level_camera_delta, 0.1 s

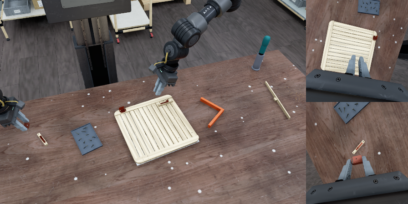R -533 890 675, 26 96 8, 11 5 -99, 31. L 26 797 785, -32 94 -11, -39 -3 92, 11. Base. Camera 1007, 1 74 67, 100 -1 0

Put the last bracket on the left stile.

R561481503505495477469 L484496489507472522500 B500500500
